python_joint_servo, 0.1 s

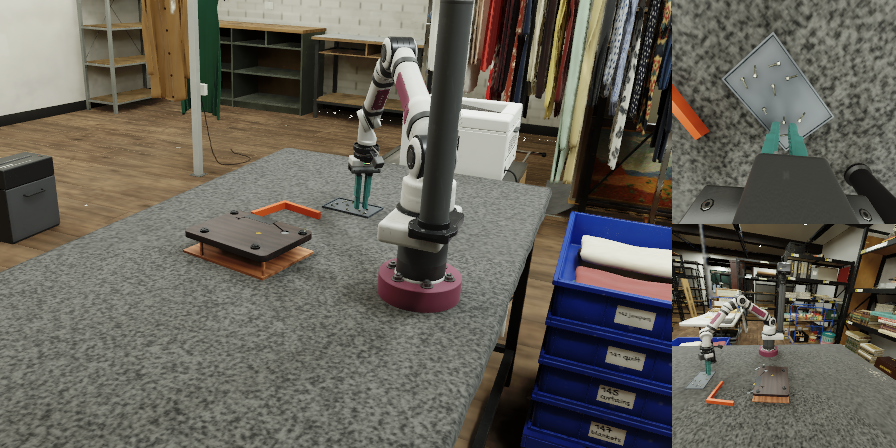R joints 54 51 86 -11 44 -16, 284 -393 27, 6 -6 -100, -77 -63 0, 12. Camera -286 1144 587, 36 -86 -36, -92 -40 4
arm.servo_j([0.950, 0.893, 1.503, -0.183, 0.767, -0.275])
arm.gripper.move(0.012)

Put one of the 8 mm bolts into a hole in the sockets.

arm.servo_j([0.948, 0.901, 1.501, -0.182, 0.761, -0.271])
